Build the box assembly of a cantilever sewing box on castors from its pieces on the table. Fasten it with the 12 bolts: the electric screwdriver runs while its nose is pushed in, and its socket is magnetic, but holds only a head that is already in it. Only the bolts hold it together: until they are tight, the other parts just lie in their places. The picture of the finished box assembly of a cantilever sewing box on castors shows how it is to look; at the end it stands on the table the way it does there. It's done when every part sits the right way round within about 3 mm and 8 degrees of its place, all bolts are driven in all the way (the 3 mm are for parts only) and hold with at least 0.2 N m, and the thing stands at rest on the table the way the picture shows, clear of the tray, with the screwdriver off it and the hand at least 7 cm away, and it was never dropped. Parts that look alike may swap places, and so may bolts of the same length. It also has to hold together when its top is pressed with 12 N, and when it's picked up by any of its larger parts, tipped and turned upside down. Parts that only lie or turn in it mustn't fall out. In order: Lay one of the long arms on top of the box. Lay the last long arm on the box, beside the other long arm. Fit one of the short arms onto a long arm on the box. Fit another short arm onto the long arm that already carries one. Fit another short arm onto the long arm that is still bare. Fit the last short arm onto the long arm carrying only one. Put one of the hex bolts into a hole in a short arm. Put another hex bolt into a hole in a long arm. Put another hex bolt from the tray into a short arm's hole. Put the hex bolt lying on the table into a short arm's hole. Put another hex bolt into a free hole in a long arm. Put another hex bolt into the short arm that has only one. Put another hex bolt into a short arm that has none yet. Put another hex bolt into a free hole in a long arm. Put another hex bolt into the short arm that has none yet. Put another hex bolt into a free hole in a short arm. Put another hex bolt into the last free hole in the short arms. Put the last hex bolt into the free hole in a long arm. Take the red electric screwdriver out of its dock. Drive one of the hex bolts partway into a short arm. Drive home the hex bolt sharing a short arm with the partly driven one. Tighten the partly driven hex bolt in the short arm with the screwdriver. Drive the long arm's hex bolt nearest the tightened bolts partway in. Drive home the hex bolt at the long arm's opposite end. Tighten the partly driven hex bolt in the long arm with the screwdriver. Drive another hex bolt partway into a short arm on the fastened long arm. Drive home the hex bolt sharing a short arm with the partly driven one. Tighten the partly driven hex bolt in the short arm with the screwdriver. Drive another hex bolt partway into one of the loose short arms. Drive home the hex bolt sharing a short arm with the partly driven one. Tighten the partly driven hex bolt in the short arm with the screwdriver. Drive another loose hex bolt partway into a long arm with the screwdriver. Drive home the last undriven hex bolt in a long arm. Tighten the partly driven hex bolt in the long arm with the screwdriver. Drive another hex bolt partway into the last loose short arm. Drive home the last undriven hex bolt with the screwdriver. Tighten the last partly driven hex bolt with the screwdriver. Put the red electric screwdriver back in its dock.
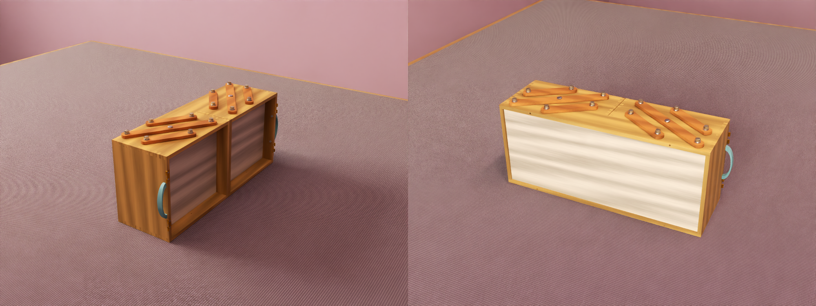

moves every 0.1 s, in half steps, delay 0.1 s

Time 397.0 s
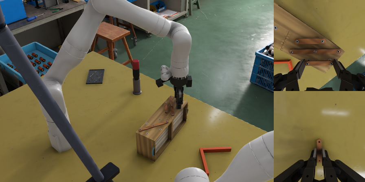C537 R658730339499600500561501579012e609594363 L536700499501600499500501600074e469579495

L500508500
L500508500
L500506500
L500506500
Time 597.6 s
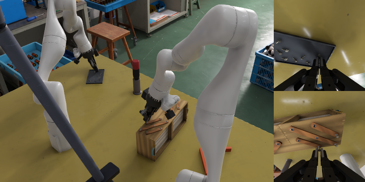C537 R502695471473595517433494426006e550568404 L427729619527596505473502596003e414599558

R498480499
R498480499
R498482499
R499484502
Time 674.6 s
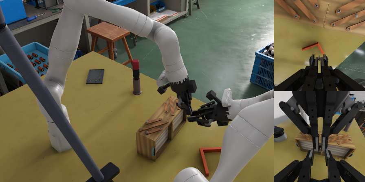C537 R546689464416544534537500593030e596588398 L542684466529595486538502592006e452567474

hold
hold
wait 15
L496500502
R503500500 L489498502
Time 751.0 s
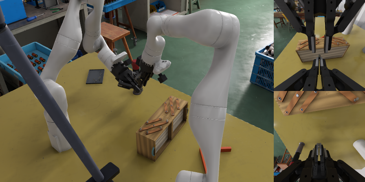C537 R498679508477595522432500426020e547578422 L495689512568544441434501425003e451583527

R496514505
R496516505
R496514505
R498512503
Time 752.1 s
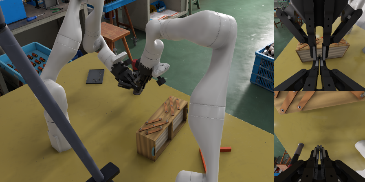C537 R497683509477595522432500426013e546579425 L495689512568544441434501425003e451583527

hold
hold
R500500500500500500497
hold
R500500500500500500493
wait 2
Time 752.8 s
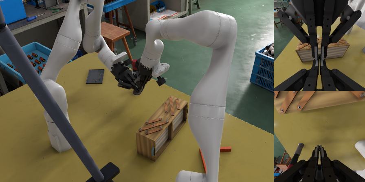C537 R497683509477595522432500426006e546579425 L495689512568544441434501425003e451583527

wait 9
L500500500500500500524
hold
hold
hold
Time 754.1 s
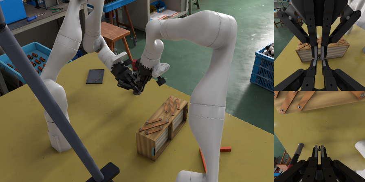C537 R497683509477595522432500426006e546579425 L495689512568544441434501425025e451583527

hold
hold
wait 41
L499500502
R504498498 L494502505
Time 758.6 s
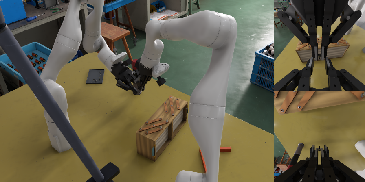C537 R497683509477595522432500426006e546579425 L495689512568544441434501425030e451583527

R509498492 L487504513
R517498478 L476502525501498506500
R524498463 L470500535502496511500
R534500445 L470494543504494518500
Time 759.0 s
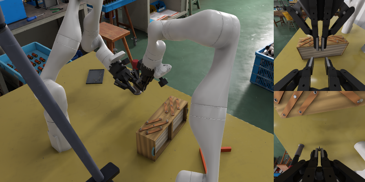C537 R500683506477595522432500426006e547578423 L491689516567546442435499424030e450583529

R542504432499500502500 L470492545505492524500e492474464
R545508421498500503500 L472490549507490530500
R544508416 L472490554509488534500
R544510416498500503500 L470490555509488537500
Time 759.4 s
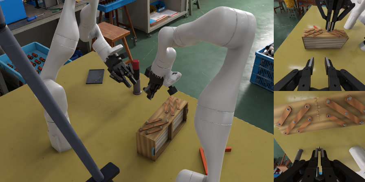C537 R508684492476595521432499426006e553572412 L485688526561560448441491420030e447578523

R540512428 L470490555508486536500
R531514446 L470490555508486536500
R520514465497498500500 L469488557509484534500
R510514480 L468490556510482533500
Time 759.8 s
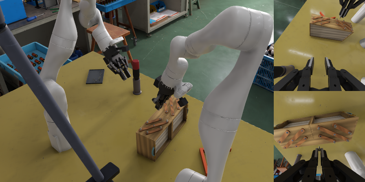C537 R515686478475594521432498426006e556568400 L478685537548577458453482413030e446573513

R503512492 L468492556510482533500
R501508498 L469496554509482532500
R500506500 L470496555510480530500e522504484
L468500559509476527500
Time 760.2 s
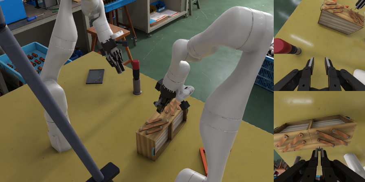C537 R516689476474595520433497426006e558568399 L471684549535588469471479407030e447571508

L467502563509474527500
L465502566509474527500
L467502566508474526500
L465502569508472526500
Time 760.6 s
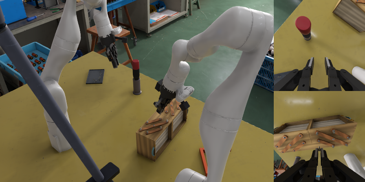C537 R516689476474595519433497426006e558568400 L464684562522596480493482402030e452573507

L462502569506472525500
L461500568507472523500
L461502568506470522500
L462504566505470519500e534540538
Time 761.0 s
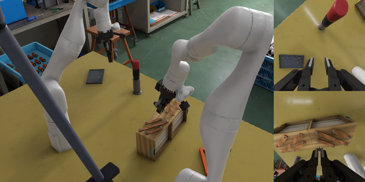C537 R516689476475595519433497426006e558568400 L456684577508599488516487402030e459579512

L462512566504468518500
L462524566502468517500
L463538565501466516500
L465550562501466516500
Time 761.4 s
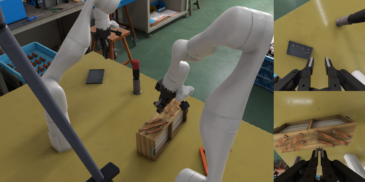C537 R516689476475595520433497426006e557568400 L448687591498600490540492408030e465588522

L467560563501464516500
L467566563499464514500
L464568563497464513500
L464570563496464512500
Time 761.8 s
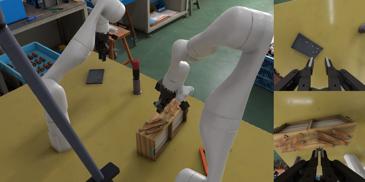C537 R516689476475595520433497426006e557568400 L441700604489599488563497422030e468603537

L467570560494466511500
L469566554496470509500
L474562543497476508500
L481556531498482506500
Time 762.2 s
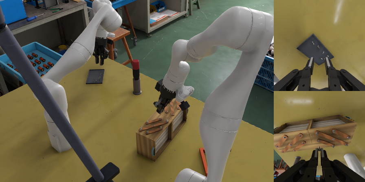C537 R516689476475595520433497426006e557568400 L434714616485597481579500439030e463621554

L488546519499488504500
L494530511
L499518504
hold
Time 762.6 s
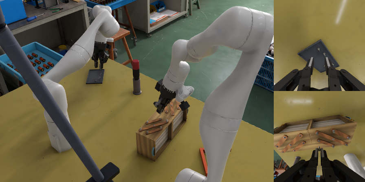C537 R516689476475595520433497426006e558568400 L432722619484596478583502445030e459631561

hold
L502500501500500500500
hold
hold
